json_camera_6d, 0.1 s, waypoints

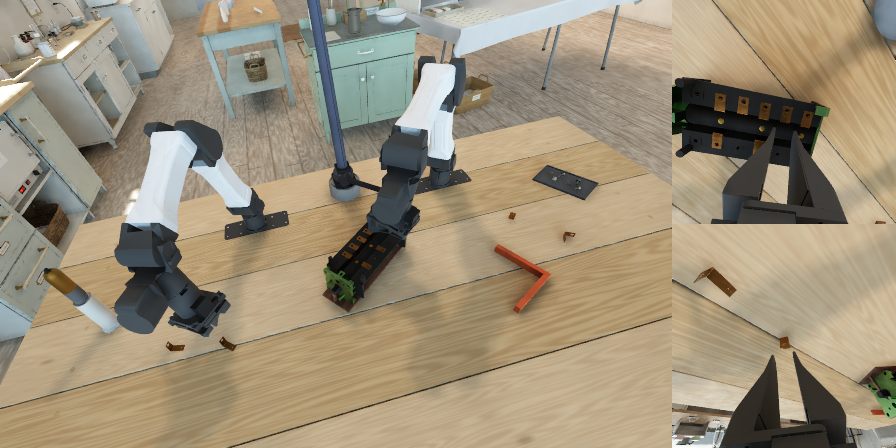R -275 225 697, 39 74 55, 43 -67 60, 23. L 94 3 800, -4 63 78, 62 -59 51, 22. Camera 682, -11 -70 -70
{"right": {"position": [-0.275, 0.225, 0.697], "rotation": [-0.817, -0.003, 0.577, 0.428, -0.674, 0.602], "gripper": 0.023}, "left": {"position": [0.094, 0.003, 0.800], "rotation": [-0.784, -0.503, 0.365, 0.620, -0.593, 0.514], "gripper": 0.022}}

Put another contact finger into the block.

{"right": {"position": [-0.275, 0.224, 0.697], "rotation": [-0.818, -0.002, 0.575, 0.427, -0.673, 0.604], "gripper": 0.023}, "left": {"position": [0.094, -0.002, 0.794], "rotation": [-0.784, -0.503, 0.365, 0.620, -0.593, 0.514], "gripper": 0.022}}
